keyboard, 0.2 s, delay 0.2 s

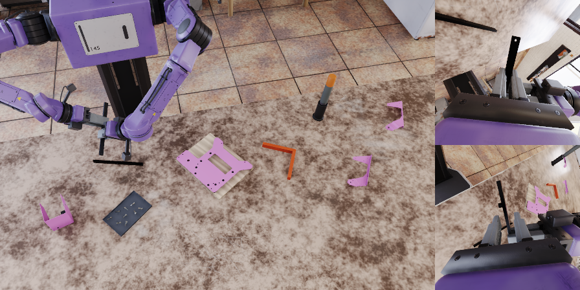R -410 987 789, 67 69 27, 74 -61 -28, 30. L -403 1007 748, -74 60 30, -67 -69 -27, 13. Base. Camera 1932, 0 82 57, 100 0 0

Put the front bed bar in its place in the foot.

R> a10 r10 s5 L> x13
